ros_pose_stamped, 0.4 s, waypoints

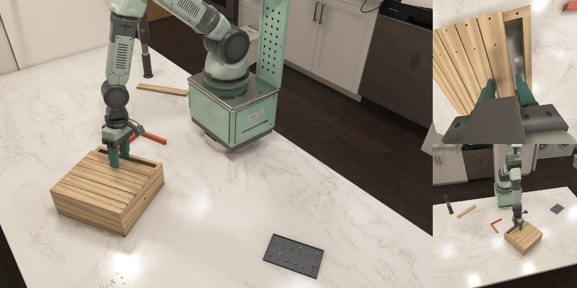R 437 -11 112, 14 9 -99, -85 -50 -17, 46. Camera 762 914 913, -48 -62 -62, -79 61 0
pose: {position: {x: 0.4373, y: -0.0114, z: 0.1124}, orientation: {x: -0.865, y: 0.495, z: -0.041, w: 0.073}}
gripper: {position: 0.0462}

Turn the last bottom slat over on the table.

pose: {position: {x: 0.4344, y: -0.0218, z: 0.1244}, orientation: {x: -0.865, y: 0.494, z: -0.041, w: 0.074}}
